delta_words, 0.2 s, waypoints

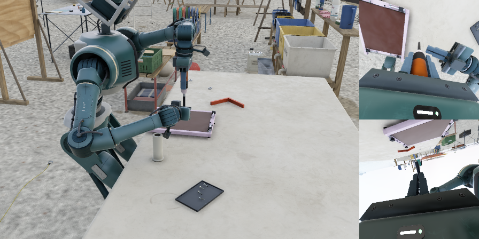R 11 556 1349, 24 24 94, -97 0 24, 3. L 22 466 1389, 0 100 0, -17 0 -99, 30. Base. Camera 738, 0 41 91, 100 -1 0

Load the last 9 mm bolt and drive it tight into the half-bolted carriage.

R right 0 open 3 L up 1 close 30 B500510500
